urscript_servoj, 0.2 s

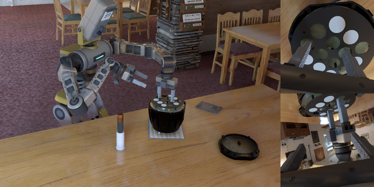R joints 62 41 -49 138 35 -84 -127, 453 -76 299, 82 38 -42, -42 91 0, 100. L joints 93 2 -83 53 88 -97 138, 545 8 189, 0 1 -100, 100 -5 0, 69. Torso joints 352. Base. Camera 1179 -1481 991, -42 79 -44, 88 48 2
servoj([1.0766, 0.7078, -0.8585, 2.4155, 0.6088, -1.4602, -2.2188]) # right
rq_move(24) # right
servoj([1.6216, 0.0382, -1.4573, 0.9190, 1.5307, -1.7002, 2.4067]) # left
rq_move(96) # left
set_torso([0.352])
set_base([0.000, 0.000, 0.0000])

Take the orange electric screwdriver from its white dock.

servoj([1.6626, 0.0211, -1.4324, 0.8855, 1.5425, -1.7431, 2.3932]) # left
set_base([0.000, 0.000, 0.0002])
